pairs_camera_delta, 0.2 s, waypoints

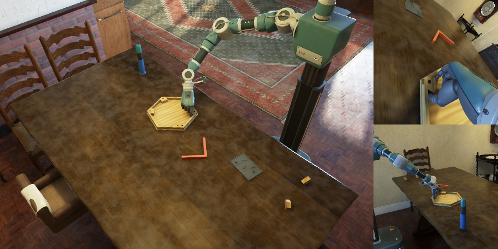R 26 -75 1762, 4 69 72, -4 72 -69, 27, tips 15 18 124, 15 76 125, 6 44 64, -10 42 57, -22 41 52. Base. Camera 2011, -2 -69 -72

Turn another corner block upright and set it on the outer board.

position x=+0 y=+0 z=+0 thumb thumb_x=+0 thumb_y=+0 thumb_z=+0 index index_x=+0 index_y=+1 index_z=+0 middle middle_x=+0 middle_y=-2 middle_z=+8 ring ring_x=+0 ring_y=-2 ring_z=+6 little little_x=+0 little_y=-1 little_z=+4 | base forward=+0 left=+0 turn_left=+0.0
